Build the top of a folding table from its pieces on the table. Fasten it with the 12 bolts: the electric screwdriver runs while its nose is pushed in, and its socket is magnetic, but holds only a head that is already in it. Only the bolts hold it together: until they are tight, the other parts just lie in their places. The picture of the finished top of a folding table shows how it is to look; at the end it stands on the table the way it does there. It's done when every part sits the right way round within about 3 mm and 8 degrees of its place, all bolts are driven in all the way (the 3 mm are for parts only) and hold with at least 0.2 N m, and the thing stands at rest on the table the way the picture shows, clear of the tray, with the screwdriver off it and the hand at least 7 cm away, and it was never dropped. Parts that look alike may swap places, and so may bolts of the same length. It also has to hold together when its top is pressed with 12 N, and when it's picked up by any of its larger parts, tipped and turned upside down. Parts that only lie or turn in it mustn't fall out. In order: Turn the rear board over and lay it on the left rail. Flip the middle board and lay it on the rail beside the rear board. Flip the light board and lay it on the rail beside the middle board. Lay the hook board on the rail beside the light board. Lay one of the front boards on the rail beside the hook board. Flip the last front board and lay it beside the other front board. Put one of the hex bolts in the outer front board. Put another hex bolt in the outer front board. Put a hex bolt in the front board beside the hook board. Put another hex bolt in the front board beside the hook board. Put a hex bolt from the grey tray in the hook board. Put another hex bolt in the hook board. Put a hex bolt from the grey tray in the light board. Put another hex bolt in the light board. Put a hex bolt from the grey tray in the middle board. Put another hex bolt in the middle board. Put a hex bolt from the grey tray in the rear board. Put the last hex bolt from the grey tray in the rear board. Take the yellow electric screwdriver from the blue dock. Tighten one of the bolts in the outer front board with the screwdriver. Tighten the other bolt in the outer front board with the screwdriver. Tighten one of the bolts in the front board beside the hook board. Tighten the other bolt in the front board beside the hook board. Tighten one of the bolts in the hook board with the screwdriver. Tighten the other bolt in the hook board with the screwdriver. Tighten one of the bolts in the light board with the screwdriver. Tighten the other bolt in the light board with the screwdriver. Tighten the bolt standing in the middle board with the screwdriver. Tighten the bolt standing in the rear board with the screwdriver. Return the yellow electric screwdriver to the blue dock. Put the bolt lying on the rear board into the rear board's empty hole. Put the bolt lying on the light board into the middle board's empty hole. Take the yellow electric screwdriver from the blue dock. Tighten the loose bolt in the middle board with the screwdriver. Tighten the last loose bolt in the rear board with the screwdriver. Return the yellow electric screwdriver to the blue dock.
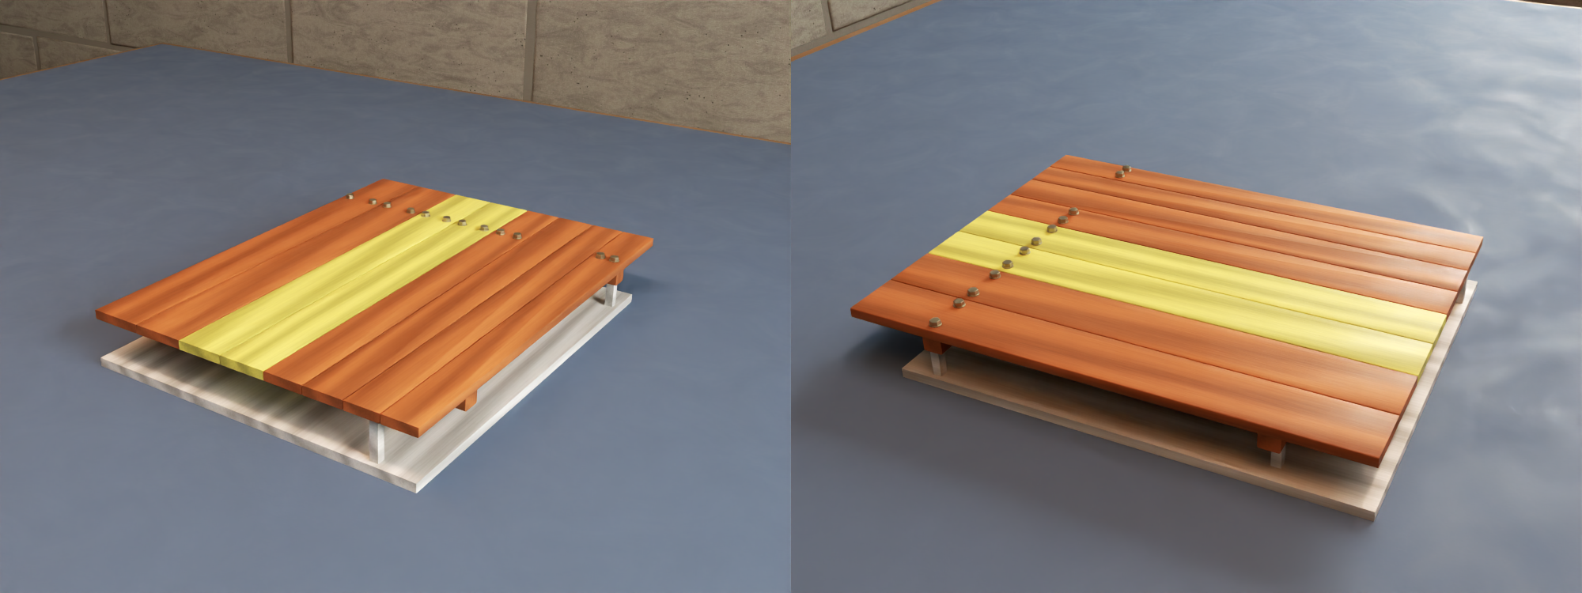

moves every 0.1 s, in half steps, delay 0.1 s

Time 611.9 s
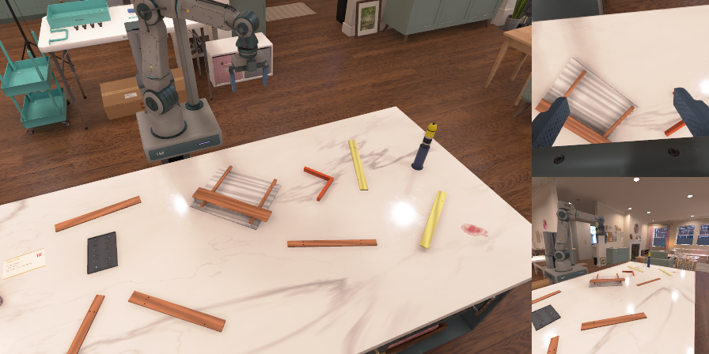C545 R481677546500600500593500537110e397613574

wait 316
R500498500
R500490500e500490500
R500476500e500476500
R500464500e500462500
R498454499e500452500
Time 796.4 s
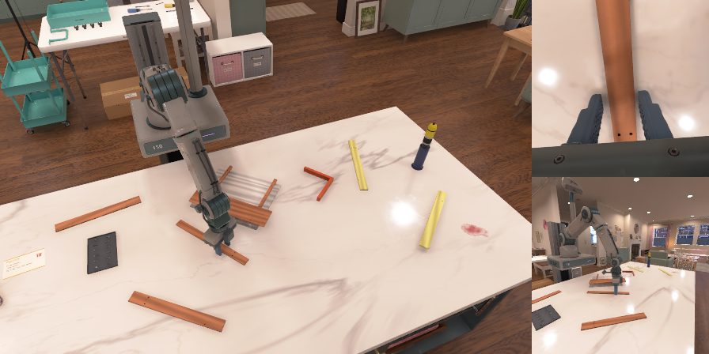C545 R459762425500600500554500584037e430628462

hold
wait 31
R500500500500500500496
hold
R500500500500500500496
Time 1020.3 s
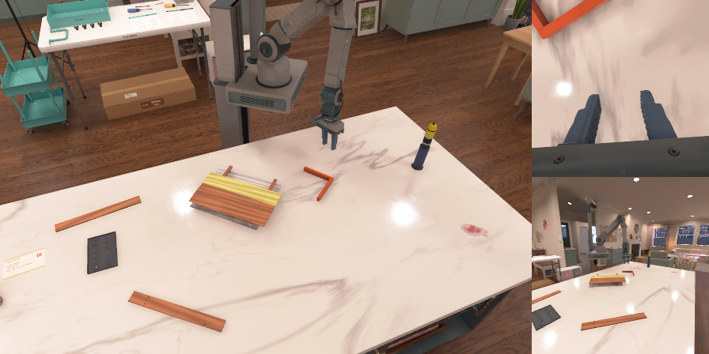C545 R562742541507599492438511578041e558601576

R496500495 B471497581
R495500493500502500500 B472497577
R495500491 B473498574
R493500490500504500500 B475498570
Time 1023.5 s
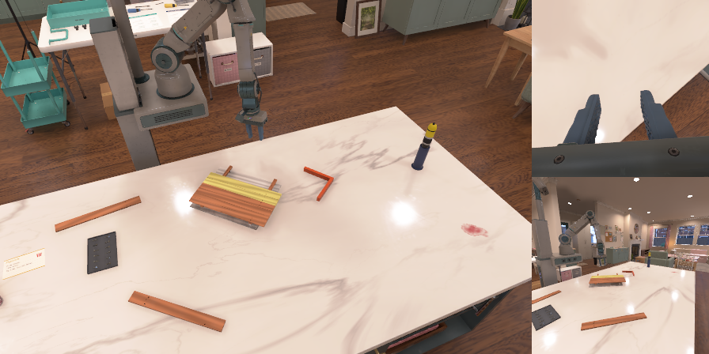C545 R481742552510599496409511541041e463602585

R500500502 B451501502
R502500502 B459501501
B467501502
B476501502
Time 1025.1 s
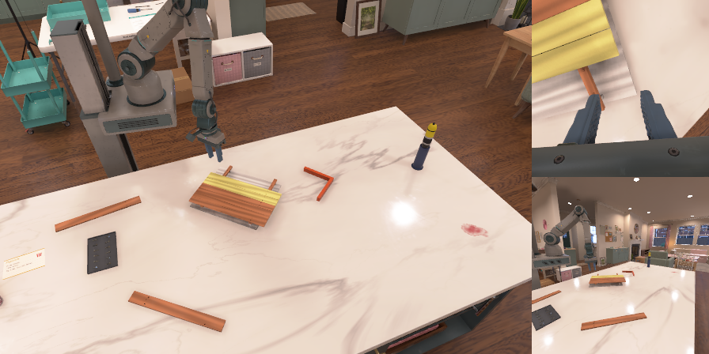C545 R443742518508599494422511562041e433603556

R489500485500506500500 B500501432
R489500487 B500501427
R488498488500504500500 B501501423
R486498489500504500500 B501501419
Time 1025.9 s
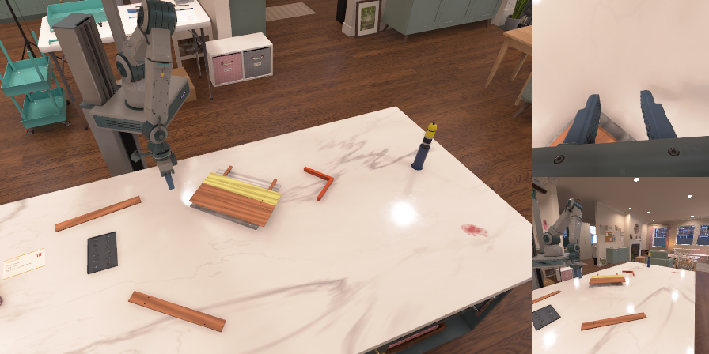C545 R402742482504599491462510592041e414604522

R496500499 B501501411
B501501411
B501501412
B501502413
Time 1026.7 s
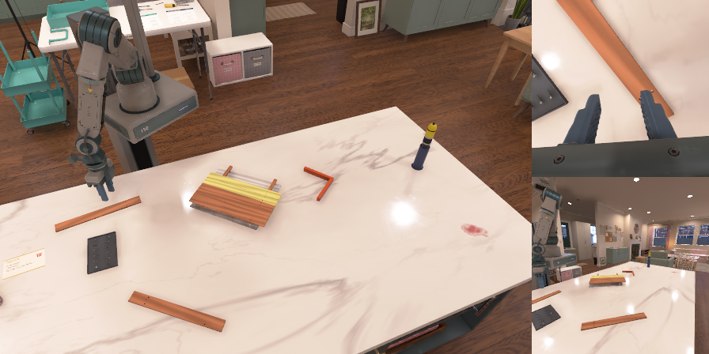C545 R348742471499599490511510599041e378604499

R513500500 B501502429
R515498498500496500500 B501502434
R517498497500496500500 B501502440
R519500497500494500500 B502502446
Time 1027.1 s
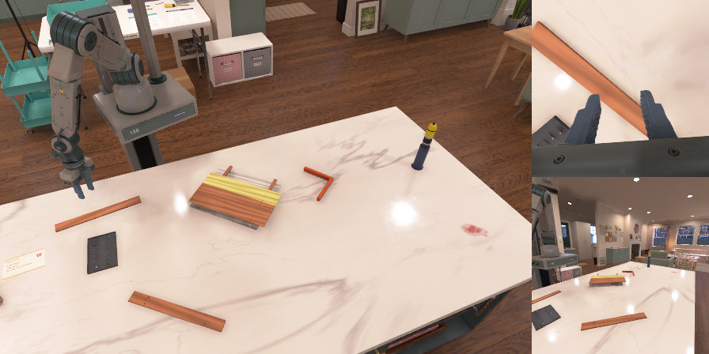C545 R328742474497599490529510595041e362604496

R519500496 B502502452
R521500494500494500500 B502502457
R520500493500494500500 B501502464
R522500494498494500500 B501502471
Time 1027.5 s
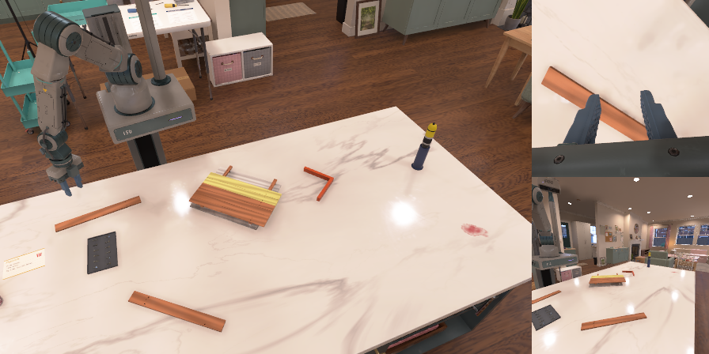C545 R317742477496599490539510591041e352603496

R524500492500494500500 B501502479
R524500491500494500500 B501502486
R526500491500492500500 B501502493
R524500493500494500500
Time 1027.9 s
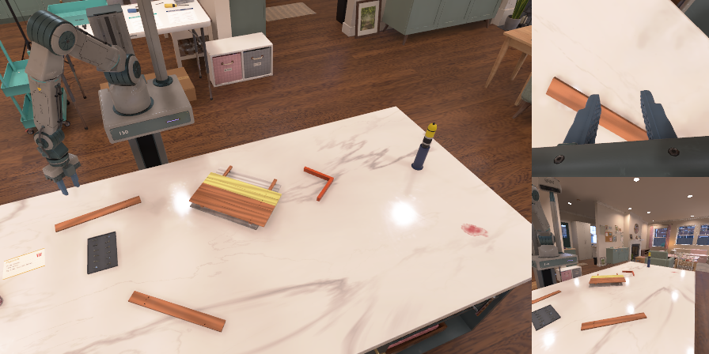C545 R315742477496599490541511590041e349603496

R520500493500494500500
R514500495
R508500498500498500500
hold
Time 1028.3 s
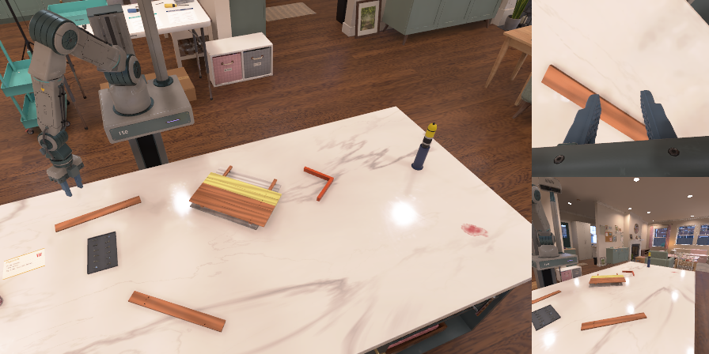C545 R318742476497599490538511592041e351602496

hold
hold
hold
hold
hold
B500500500
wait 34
R500490500
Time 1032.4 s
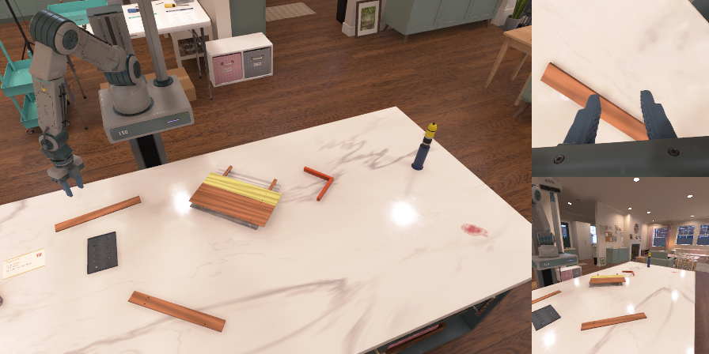C545 R319742476497599490538511592041e351602496

R502474500500498500506
R512464497502490500500
R528462496502480500500
R540476496504470500500
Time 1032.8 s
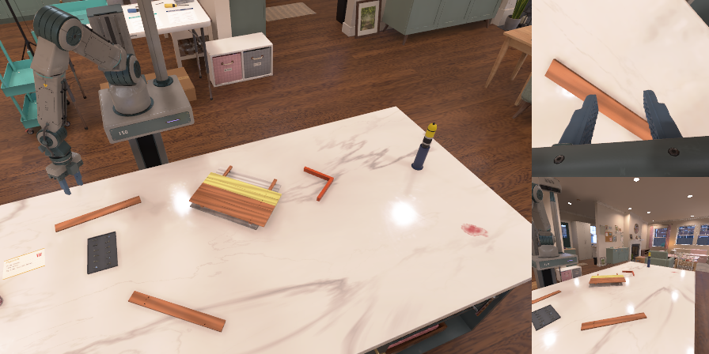C545 R320738476497599490535510593047e355600498

R544496495504466498505
R544512495504466500500
R544516495504466500500
R546516495506466500500
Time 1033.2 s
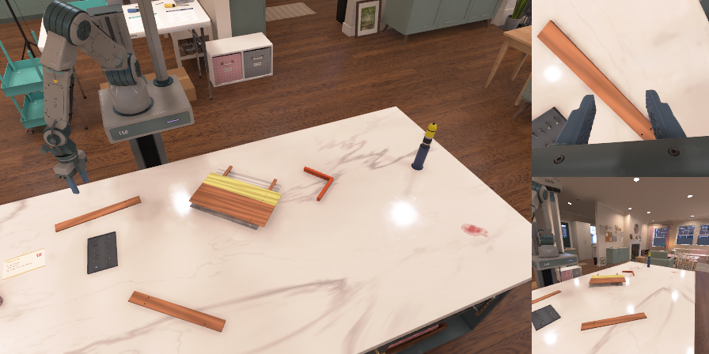C545 R328736475499600492513508599052e361598500

R544518495504466500504
R544518493504464500500
R544516493504464500500
R546516493504466502500
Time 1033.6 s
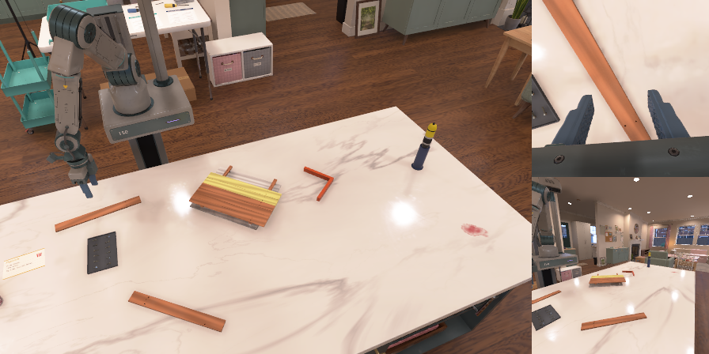C545 R337739474501600496488504599056e364600498

R546516493504466502505
R542522493504466502500
R538530496504468500500
R528538496502478500500
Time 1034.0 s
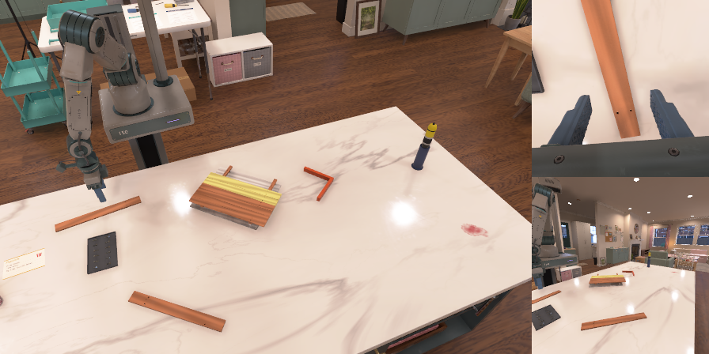C545 R346743472500600499463501593061e370603496

R516538497500488500500
R504528500
hold
R500502500
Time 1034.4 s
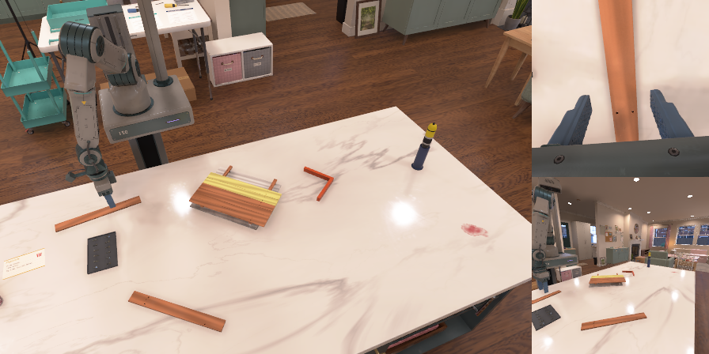C545 R350750472500600500453500588061e369608491

hold
hold
hold
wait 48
R500506500500500500496
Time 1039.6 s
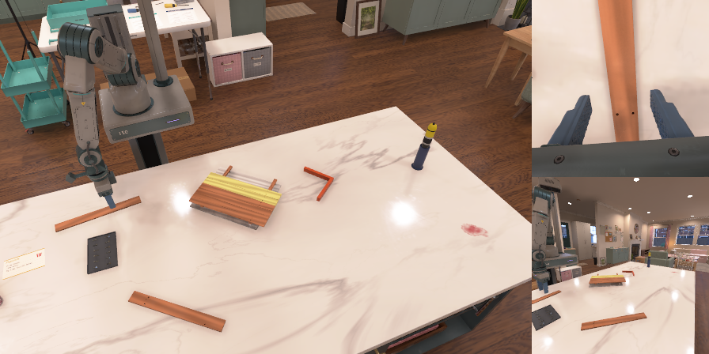C545 R350751472500600500453500588061e368608491

R500514502e485510491
R498526502500500502496
R496536504
R498538504500500500496
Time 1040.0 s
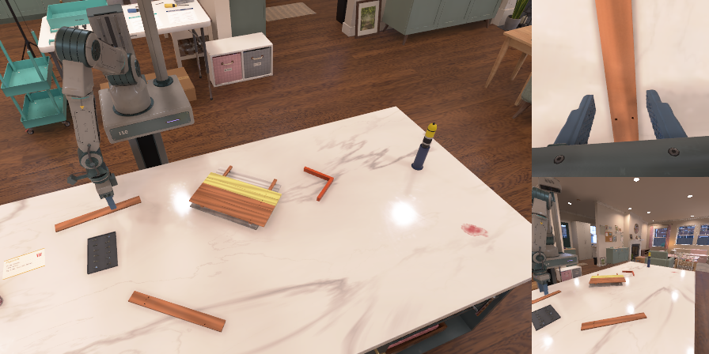C545 R350754472500600500453500588053e366610489

R498528502
R500520500500500500496
R500516500
R500512500
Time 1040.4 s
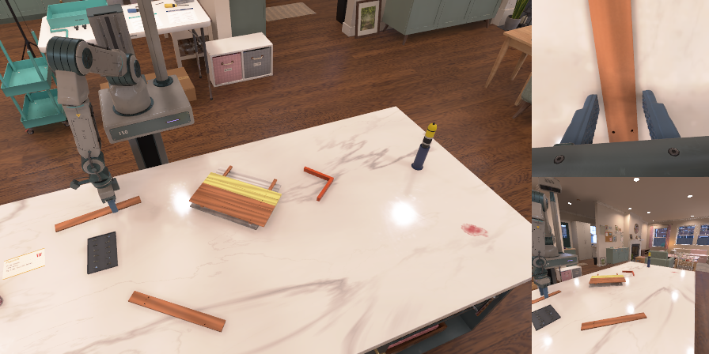C545 R350760472500600500453500588045e360615486

hold
hold
hold
hold
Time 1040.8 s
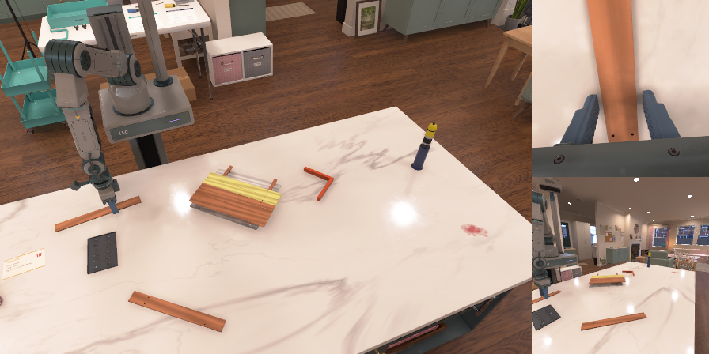C545 R350761472500600500453500589045e359616485

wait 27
R500500500500500500496
hold
R500500500500500500496
hold
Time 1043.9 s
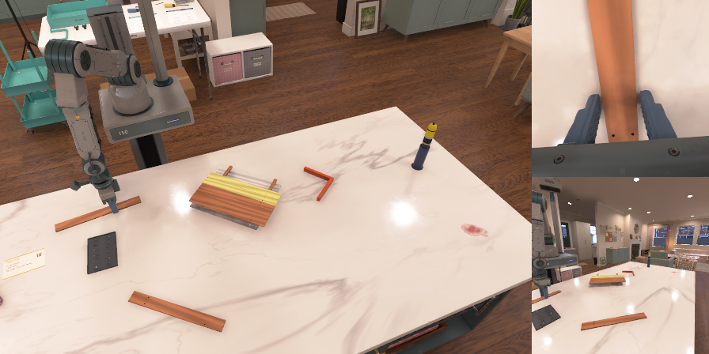C545 R350761472500600500453500589041e359616485

R500500500500500500496
hold
R500500500500500500496
hold
R500500500500500500496
R500500500500500500505
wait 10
R500490500
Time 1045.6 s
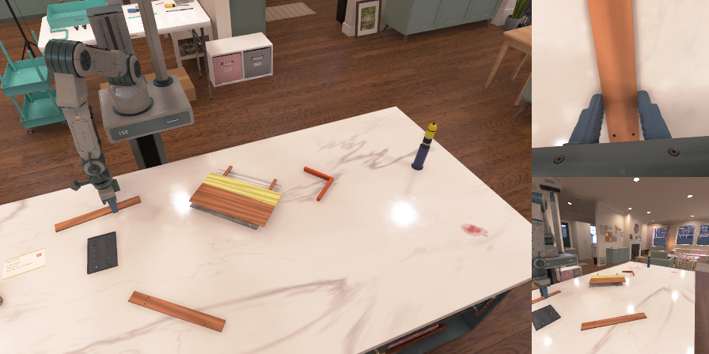C545 R350761472500600500453500588035e359616485

R502474500
R506452500
R512436503500502500500e557450541
R532436506498506500500
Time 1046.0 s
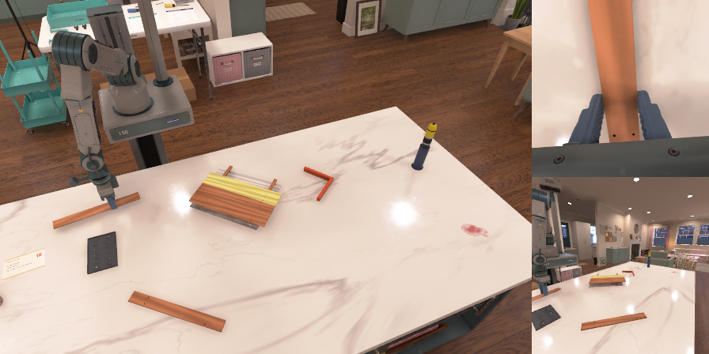C545 R351754472500600500454500589035e364612488

R559452510498512500500
R585472513500514500500
R599490516500518500500
R605498516498518500500
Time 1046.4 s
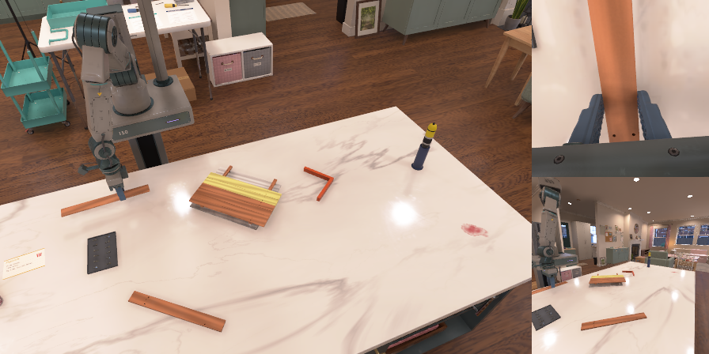C545 R364746474500600499461501592035e379604497

R605498516496518498500
R605498516498518498500
R605498518498520498500
R605498518498520498500
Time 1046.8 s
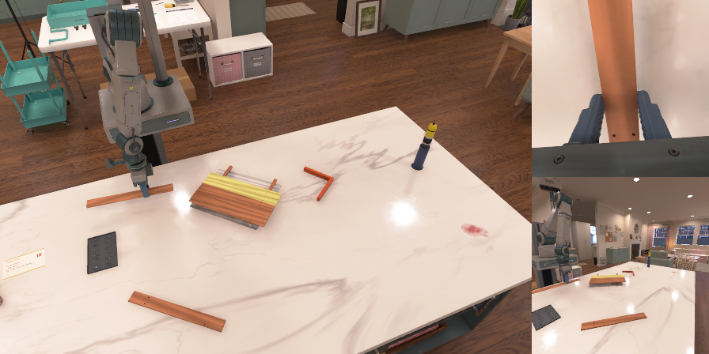C545 R386745478500600497475503597035e396604505

R605498518496518498500
R605498518496518500500
R603500520498518500500e579518573
R606498522498520500500
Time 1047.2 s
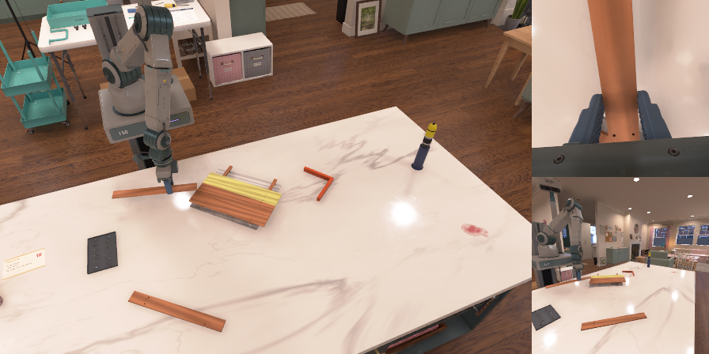C545 R408745482500600495488505599035e414606518

R601500520498520500500
R603498518496520498500
R605498518496518498500
R605496518498518500500
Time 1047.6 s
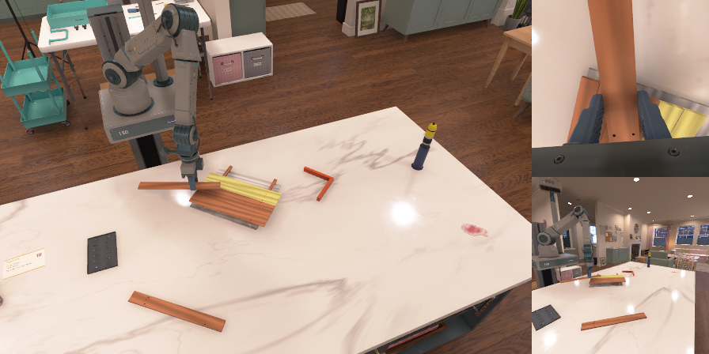C545 R430745486500600493503507600035e429611535

R605498518498520500500
R605498518496520500500e542540564
R605498516496520500500
R605496516496520500500
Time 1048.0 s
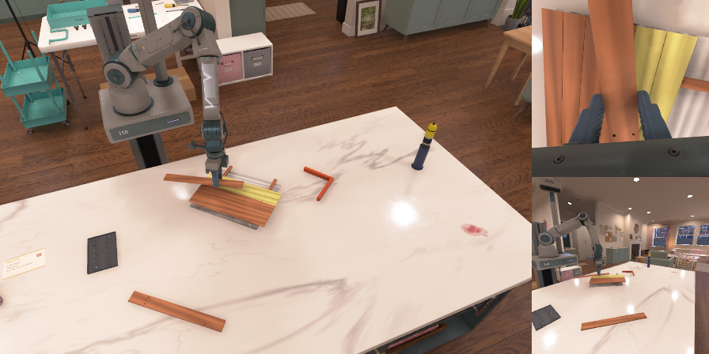C545 R452744490498600491516509598035e439620551

R605498518498518498500
R603498520498518498500
R601498520498520500500
R595504518498518500500
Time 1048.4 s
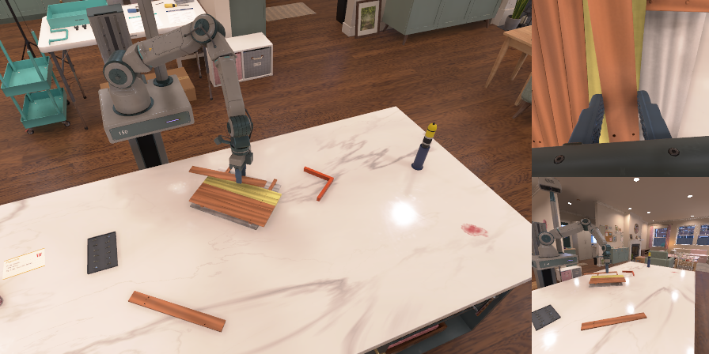C545 R474744493497599490530511595035e446630561

R581512515498514500500
R555522509498510498500
R526530502
R508526500
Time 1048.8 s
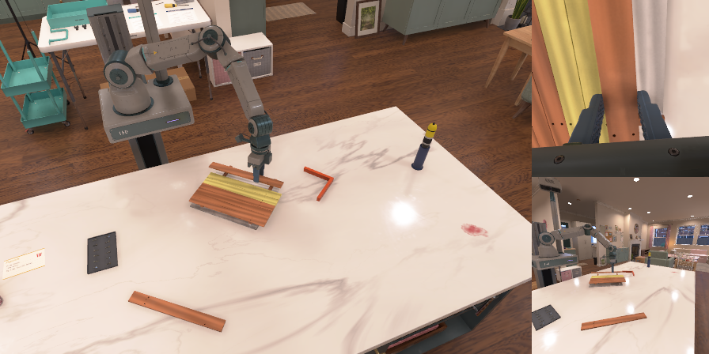C545 R489747496496599489538512592035e450642565

R500514498500500500500
hold
hold
R500498500
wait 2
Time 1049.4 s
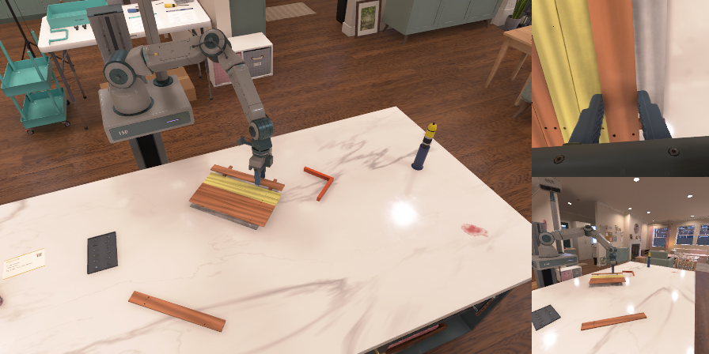C545 R489750496496599489539512591035e451644564

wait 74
R500502498
R500508498
R502514496498502502500
R502512496
hold
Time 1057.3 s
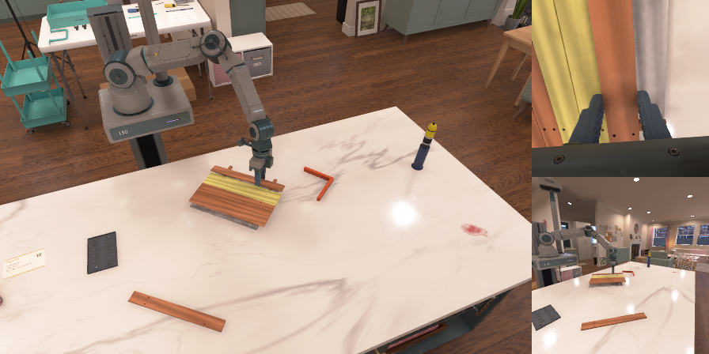C545 R490751495495599488539513591035e451646564

hold
hold
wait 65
R498502500
hold
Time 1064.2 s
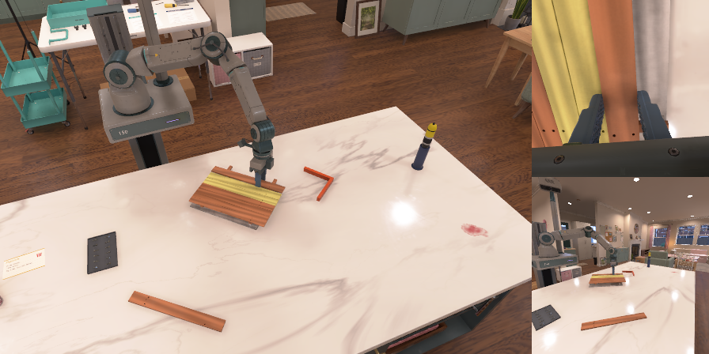C545 R490752495495599488539513591035e451647564

R500504500
R500504500
hold
R500500500500500498514
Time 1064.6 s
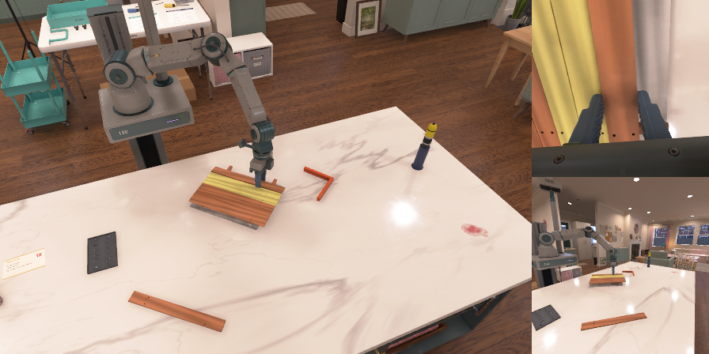C545 R490753495495599488539513591035e451647564

R500500500500500498509
hold
hold
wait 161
R500494500
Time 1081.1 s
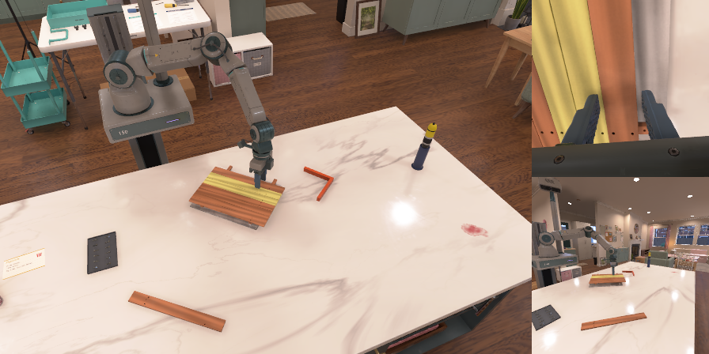C545 R490753495495599488539513591044e451647564

R500484500
R500468500
R500454498
R500456498
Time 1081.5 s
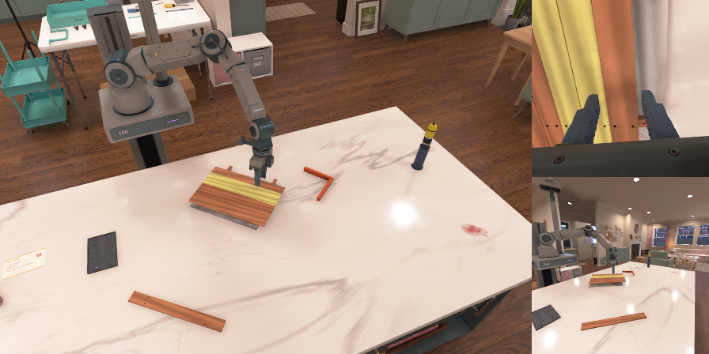C545 R490748495496599488539513591044e451645564

R498468500
R498482502
hold
hold
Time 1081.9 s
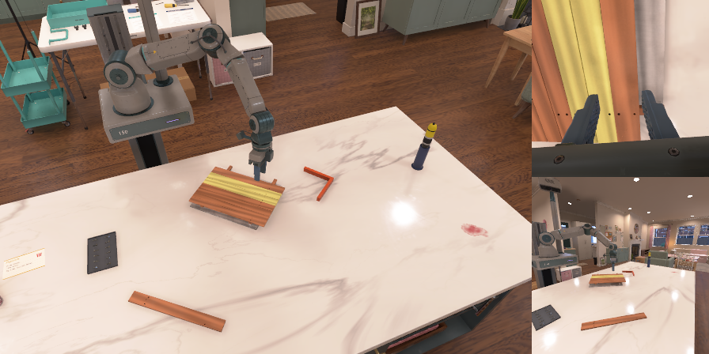C545 R490742495496599488539513591044e450641566

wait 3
B502500500
B512500500
B528500500
R502502496 B543500500
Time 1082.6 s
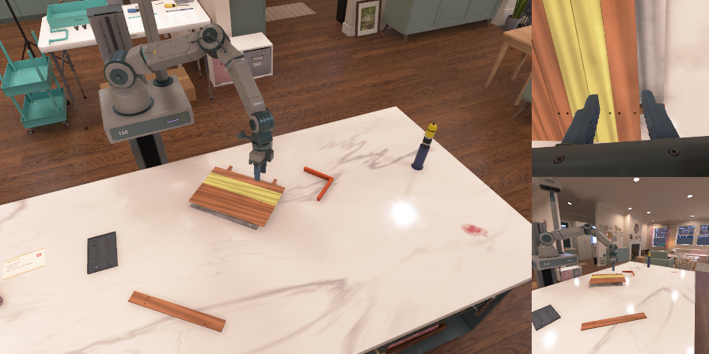C545 R490742494496599488539513591044e450641564

B553500499
R500500498 B557500499
B556500500
R500500500 B548500500
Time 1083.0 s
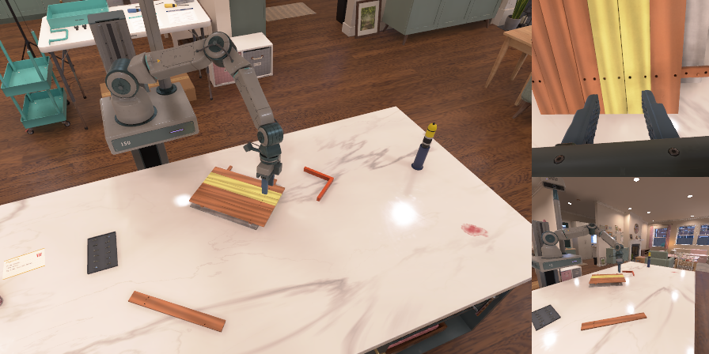C545 R498742475495599488539513591044e458641545

B536500500
B521500500
hold
hold
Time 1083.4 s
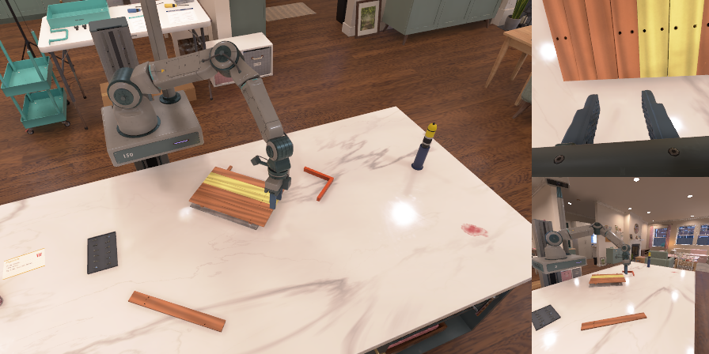C545 R504743460495599488539513591044e464641530

hold
hold
hold
hold
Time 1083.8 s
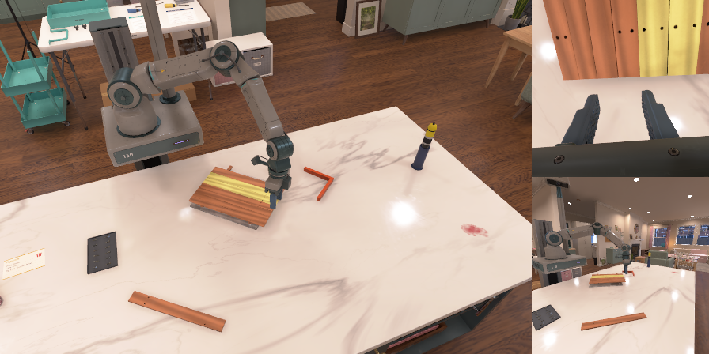C545 R504742460495599488539513591044e464641531

hold
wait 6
E504500
E524500
E555500
